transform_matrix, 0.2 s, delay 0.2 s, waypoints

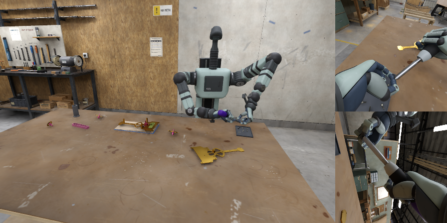R 612 33 118, 76 48 -44, -2 69 72, 0, tips 30 54 86, 17 30 59, 5 30 59, -8 26 55. L 499 106 70, 5 -78 -63, -85 -37 38, 0, tips 15 -32 90, 16 -43 92, 5 -38 52, -9 -36 47. Base. Camera 1568 -277 526, -94 -6 -34, -6 100 0
right matrix: -0.653 -0.017 0.757 0.612 0.538 0.693 0.480 0.033 -0.533 0.720 -0.444 0.118; gripper: 0.000; thumb: 0.030 0.054 0.086; index: 0.017 0.030 0.059; middle: 0.005 0.030 0.059; ring: -0.008 0.026 0.055
left matrix: 0.525 -0.849 0.054 0.499 -0.510 -0.365 -0.779 0.106 0.681 0.381 -0.625 0.070; gripper: 0.000; thumb: 0.015 -0.032 0.090; index: 0.016 -0.043 0.092; middle: 0.005 -0.038 0.052; ring: -0.009 -0.036 0.047
base: 0.000 0.000 0.000

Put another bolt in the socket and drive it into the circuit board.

right matrix: -0.655 -0.015 0.755 0.610 0.536 0.695 0.478 0.033 -0.532 0.718 -0.448 0.118; thumb: 0.029 0.055 0.085; index: 0.018 0.038 0.047; middle: 0.005 0.036 0.045; ring: -0.009 0.037 0.043
left matrix: 0.528 -0.847 0.061 0.499 -0.510 -0.373 -0.775 0.106 0.679 0.378 -0.629 0.071; thumb: 0.017 -0.044 0.084; index: 0.019 -0.032 0.084
